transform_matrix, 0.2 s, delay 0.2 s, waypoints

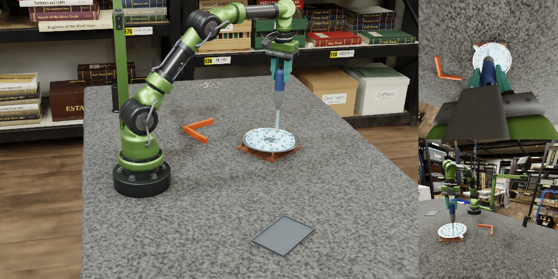R 485 198 998, 3 2 -100, 71 -71 0, 34. Camera -90 -1337 1534, 19 88 -43, 98 -21 1
matrix: 0.708 0.706 0.026 0.485 0.706 -0.708 0.020 0.198 0.033 0.004 -0.999 0.998; gripper: 0.034

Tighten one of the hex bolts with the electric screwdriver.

matrix: 0.704 0.710 0.027 0.482 0.709 -0.705 0.028 0.209 0.039 -0.001 -0.999 1.007; gripper: 0.000
